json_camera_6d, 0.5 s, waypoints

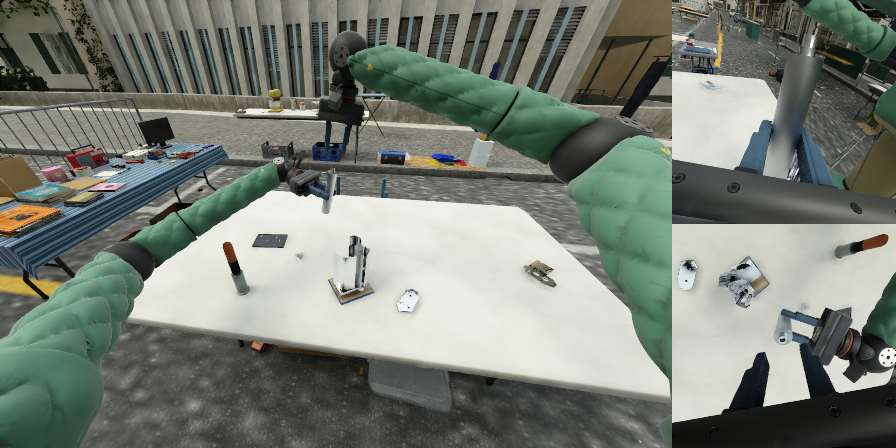R -1 -213 629, -14 76 63, -99 -12 -8, 36. L -23 -97 727, 83 45 -33, -53 47 -70, 29. Base. Camera 677, 0 -83 -56
{"right": {"position": [-0.001, -0.213, 0.629], "rotation": [-0.010, 0.635, -0.772, -0.989, -0.118, -0.084], "gripper": 0.036}, "left": {"position": [-0.023, -0.097, 0.727], "rotation": [0.168, -0.758, -0.631, -0.533, 0.469, -0.704], "gripper": 0.029}, "base": [0.000, 0.000, 0.000]}

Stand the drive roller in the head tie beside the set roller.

{"right": {"position": [-0.001, -0.212, 0.630], "rotation": [-0.010, 0.636, -0.772, -0.989, -0.118, -0.084], "gripper": 0.036}, "left": {"position": [-0.021, -0.096, 0.725], "rotation": [0.149, -0.755, -0.639, -0.538, 0.480, -0.693], "gripper": 0.000}, "base": [0.000, 0.000, 0.000]}
